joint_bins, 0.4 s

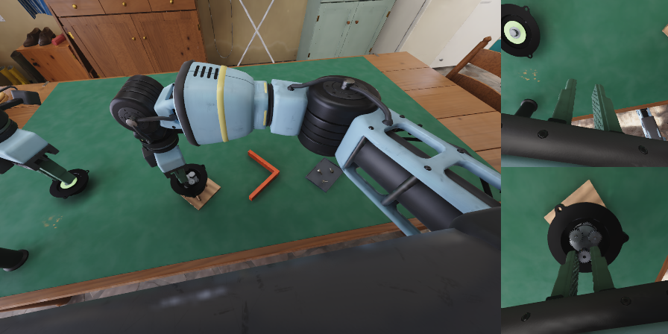R joints 116 -8 -89 72 -94 90 151, 478 121 105, -1 1 -100, -94 -33 1, 17. L joints 126 66 -90 110 -85 95 18, 472 352 172, 0 0 -100, -44 -90 0, 23. Torso joints 365. Head -10 55. Camera 200 -13 495, 57 -10 -82, -17 -98 0

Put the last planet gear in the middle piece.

125 128 126 128 126 125 128 29 128 128 128 128 128 128 128 52 128 128 128
